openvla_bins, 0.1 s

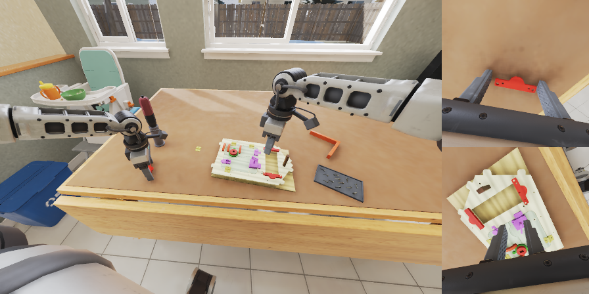R 163 1 495, -1 74 67, -50 58 -65, 29. L -275 86 571, -1 75 67, 34 63 -70, 77. Base. Head 20 42. Camera 458, 0 -74 -67

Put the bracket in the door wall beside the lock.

128 128 128 128 128 128 66 128 127 129 128 128 128 85 128 128 128 128 128
